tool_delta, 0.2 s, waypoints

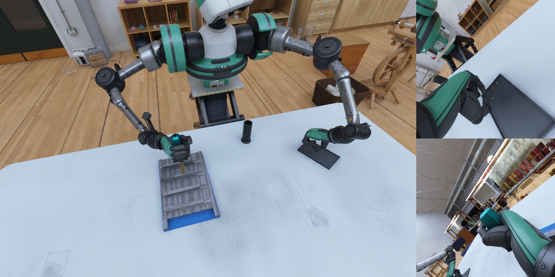R -67 489 461, 100 -6 4, 3 -19 -98, 0, tips 36 64 103, 20 36 71, 6 35 72, -9 30 69, -20 28 68. L 417 663 581, -13 99 1, 44 7 -90, 0, tips 17 -37 106, 18 -57 108, 6 -44 74, -10 -40 66, -21 -39 59. Base. Camera 694, -4 71 70, 100 5 0

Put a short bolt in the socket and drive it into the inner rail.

R495500500500502500500t497510494i500507481m499508478r498511477l499511478 L500501500500500500500t500500500i500500500m500500500r500500500l500500500
